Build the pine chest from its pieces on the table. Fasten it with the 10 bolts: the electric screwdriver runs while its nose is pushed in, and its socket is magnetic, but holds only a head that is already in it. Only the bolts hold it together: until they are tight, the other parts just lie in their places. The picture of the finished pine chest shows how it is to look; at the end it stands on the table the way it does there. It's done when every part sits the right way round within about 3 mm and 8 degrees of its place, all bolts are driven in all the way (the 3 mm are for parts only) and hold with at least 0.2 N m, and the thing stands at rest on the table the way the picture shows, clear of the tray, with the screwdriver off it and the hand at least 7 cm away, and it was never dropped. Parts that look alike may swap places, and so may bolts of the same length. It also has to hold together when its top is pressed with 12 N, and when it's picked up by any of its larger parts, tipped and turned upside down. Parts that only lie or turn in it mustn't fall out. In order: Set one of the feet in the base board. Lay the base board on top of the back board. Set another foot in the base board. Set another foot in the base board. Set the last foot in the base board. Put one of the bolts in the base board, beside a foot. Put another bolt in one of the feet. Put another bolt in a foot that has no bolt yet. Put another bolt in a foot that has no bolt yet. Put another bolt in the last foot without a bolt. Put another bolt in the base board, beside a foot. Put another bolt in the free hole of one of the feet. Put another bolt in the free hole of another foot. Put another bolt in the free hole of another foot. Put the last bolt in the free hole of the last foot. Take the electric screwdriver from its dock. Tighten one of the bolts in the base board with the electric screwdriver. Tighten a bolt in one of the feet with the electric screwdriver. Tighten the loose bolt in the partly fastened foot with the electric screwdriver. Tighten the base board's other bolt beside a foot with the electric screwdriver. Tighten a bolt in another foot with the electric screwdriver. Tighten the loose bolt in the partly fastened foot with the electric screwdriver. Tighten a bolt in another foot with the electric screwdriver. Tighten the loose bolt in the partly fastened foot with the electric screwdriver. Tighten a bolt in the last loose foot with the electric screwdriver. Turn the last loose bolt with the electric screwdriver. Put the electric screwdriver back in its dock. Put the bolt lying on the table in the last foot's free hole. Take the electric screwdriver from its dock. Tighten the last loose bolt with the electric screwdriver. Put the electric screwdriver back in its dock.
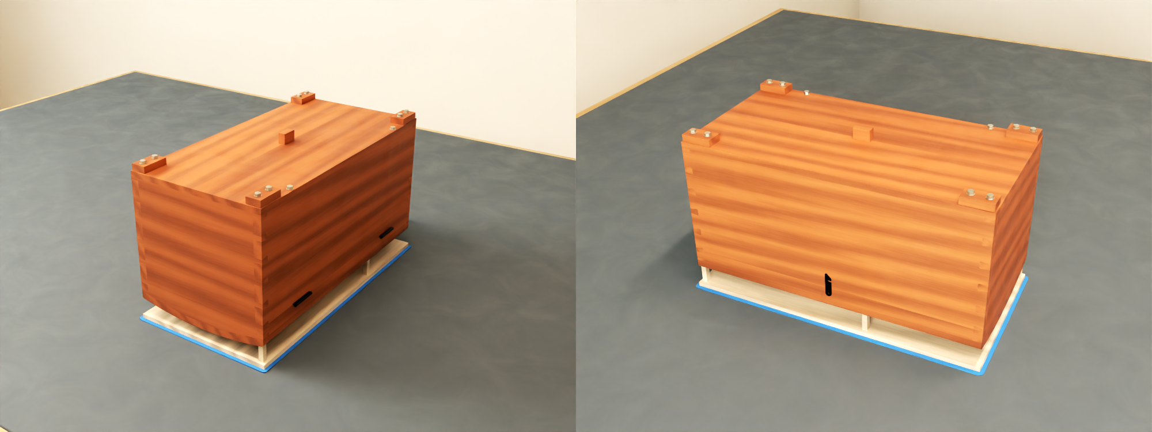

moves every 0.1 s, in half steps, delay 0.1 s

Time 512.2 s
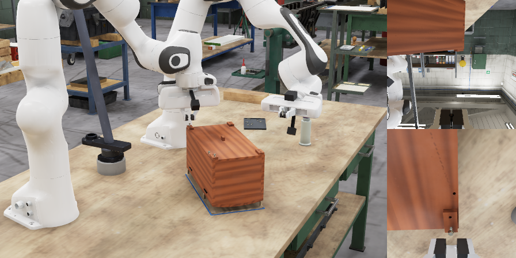C519 R496641691500600500402500479011e416529629 L573636685450515415586500449002e527539765

hold
hold
hold
hold
